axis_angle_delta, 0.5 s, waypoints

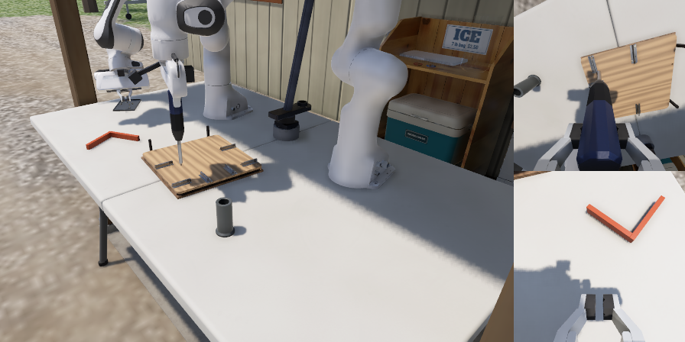R 411 -498 111, 22 56 -80, 93 -37 0, 8. L 493 84 271, 0 -1 -100, -34 -94 1, 33. Camera 945 967 587, -56 -67 -48, -77 64 0

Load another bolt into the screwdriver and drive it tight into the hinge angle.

right position: -4.6 -11.0 -2.3; rotation: -0.94 0.35 0.02 14.8; gripper: 1.8
left position: -0.7 2.4 -3.0; rotation: 0.29 0.06 -0.95 2.1; gripper: 0.0
